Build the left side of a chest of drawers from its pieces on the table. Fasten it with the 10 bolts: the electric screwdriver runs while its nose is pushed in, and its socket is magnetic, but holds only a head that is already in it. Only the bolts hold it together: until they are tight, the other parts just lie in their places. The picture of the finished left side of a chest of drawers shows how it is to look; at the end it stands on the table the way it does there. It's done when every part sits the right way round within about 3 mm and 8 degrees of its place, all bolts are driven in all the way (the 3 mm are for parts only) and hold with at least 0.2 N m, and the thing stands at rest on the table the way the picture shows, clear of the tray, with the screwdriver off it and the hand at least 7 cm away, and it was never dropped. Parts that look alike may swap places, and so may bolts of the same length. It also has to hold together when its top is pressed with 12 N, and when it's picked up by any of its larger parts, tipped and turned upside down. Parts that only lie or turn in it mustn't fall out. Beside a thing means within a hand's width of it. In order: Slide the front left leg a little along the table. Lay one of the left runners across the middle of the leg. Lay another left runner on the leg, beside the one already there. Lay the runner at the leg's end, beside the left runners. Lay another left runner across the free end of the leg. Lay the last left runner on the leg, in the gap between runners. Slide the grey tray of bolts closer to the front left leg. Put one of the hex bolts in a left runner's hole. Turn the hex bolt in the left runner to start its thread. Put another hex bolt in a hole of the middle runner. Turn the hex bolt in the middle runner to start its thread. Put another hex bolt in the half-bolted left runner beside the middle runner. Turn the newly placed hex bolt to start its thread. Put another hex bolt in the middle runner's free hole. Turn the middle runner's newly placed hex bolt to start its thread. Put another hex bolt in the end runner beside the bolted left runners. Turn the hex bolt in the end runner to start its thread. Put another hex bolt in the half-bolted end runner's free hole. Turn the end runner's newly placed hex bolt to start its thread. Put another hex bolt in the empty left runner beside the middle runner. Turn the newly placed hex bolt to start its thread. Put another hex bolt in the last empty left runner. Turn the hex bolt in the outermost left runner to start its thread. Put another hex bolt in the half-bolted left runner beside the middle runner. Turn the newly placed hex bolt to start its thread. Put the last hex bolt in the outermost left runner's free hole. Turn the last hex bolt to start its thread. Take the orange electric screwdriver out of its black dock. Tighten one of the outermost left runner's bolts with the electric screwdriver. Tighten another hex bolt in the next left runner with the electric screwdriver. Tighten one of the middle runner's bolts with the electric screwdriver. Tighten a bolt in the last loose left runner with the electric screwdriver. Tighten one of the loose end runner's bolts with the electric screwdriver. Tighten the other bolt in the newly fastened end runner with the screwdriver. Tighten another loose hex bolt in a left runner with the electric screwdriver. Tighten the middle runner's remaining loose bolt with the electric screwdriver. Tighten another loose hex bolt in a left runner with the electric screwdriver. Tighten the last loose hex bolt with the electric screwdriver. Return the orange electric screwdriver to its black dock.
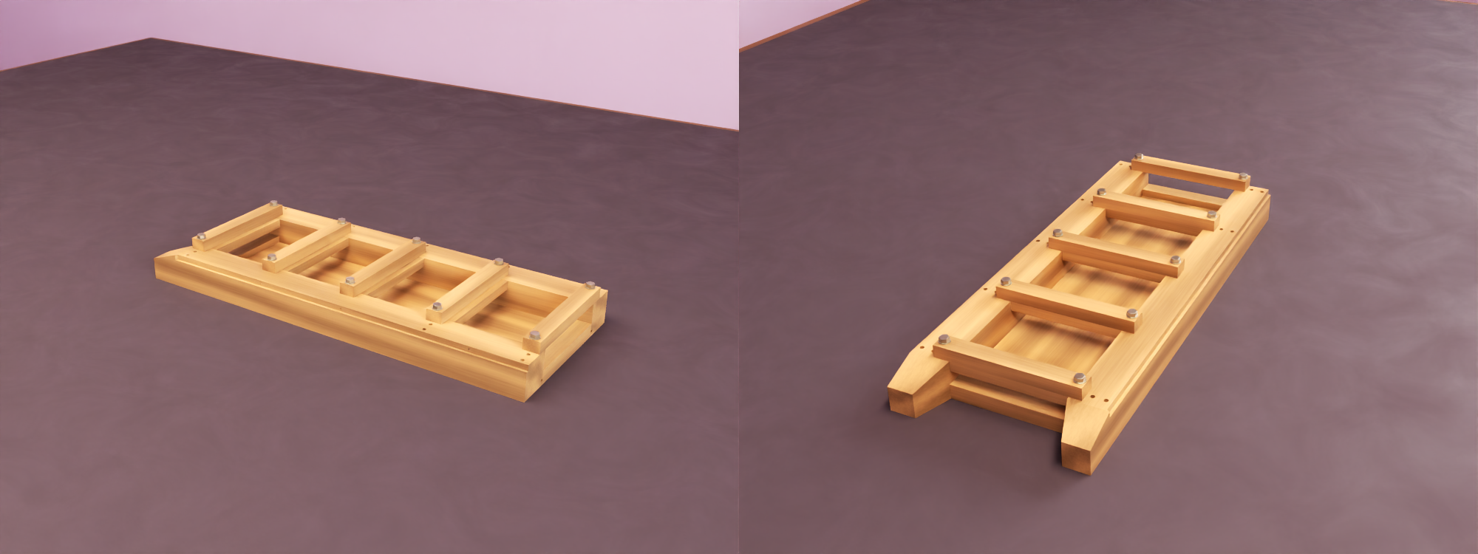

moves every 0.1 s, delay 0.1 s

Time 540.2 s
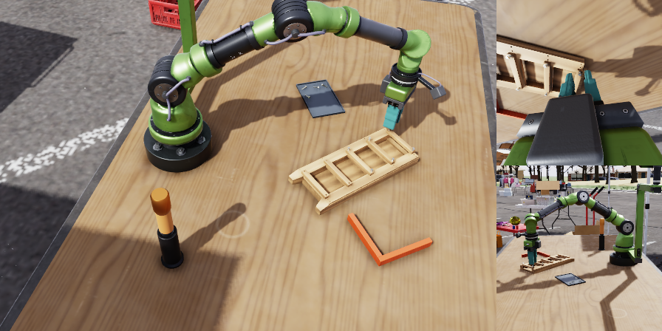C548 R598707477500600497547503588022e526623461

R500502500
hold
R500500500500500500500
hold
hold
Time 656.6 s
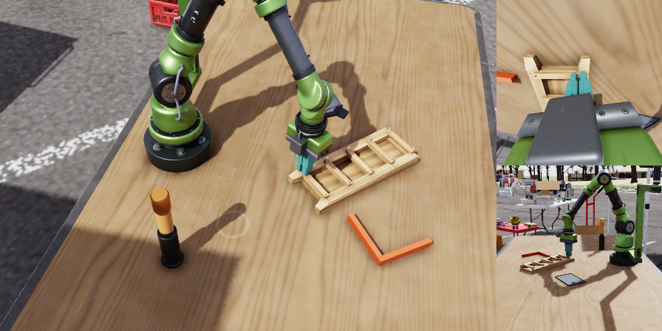C548 R539711441500600500447500585006e497597475

R500501501500554500500
R500501501500554500500
R500501501500553500500
R500501501501553500500
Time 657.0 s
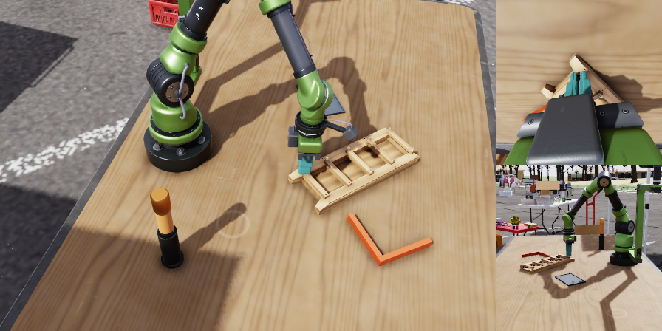C548 R539711441500600499524501597006e500601484

R500501501501554500500
R500502501500553500516
R500501501500537500500
R500501501500516500500
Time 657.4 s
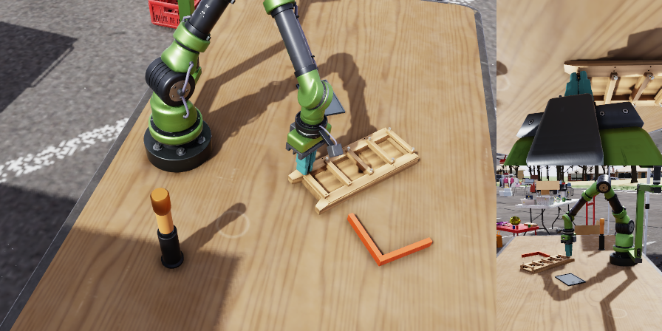C548 R539711442500600500582500558010e504606492

hold
hold
hold
hold
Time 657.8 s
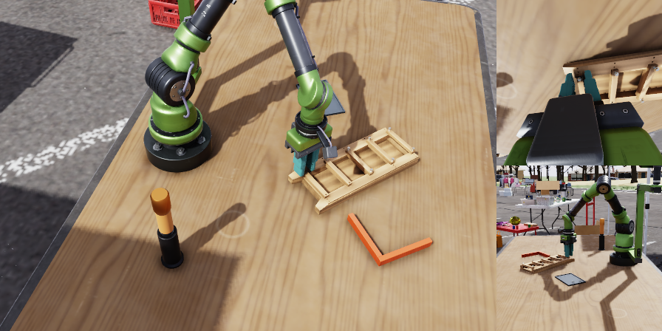C548 R539711442500600500584500555022e504606493

hold
hold
hold
hold
